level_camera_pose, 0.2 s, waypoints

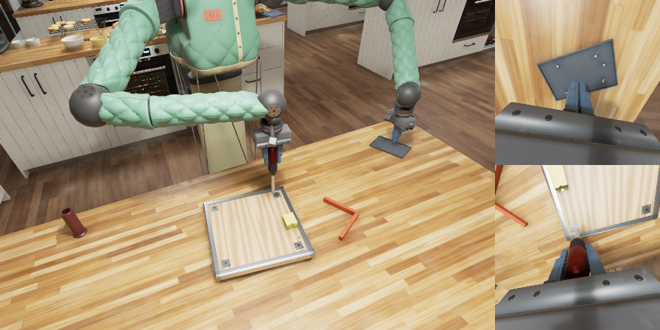R 41 632 792, 0 100 0, -98 0 -20, 32. L 586 777 1077, 0 100 0, -26 0 97, 2. Base. Camera 821, -4 63 77, 100 7 0
R510658448500600500402500480032 L647694519500600500474500597002 B500500500

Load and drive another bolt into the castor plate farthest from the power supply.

R510659448500600500402500480000 L647694519500600500474500597000
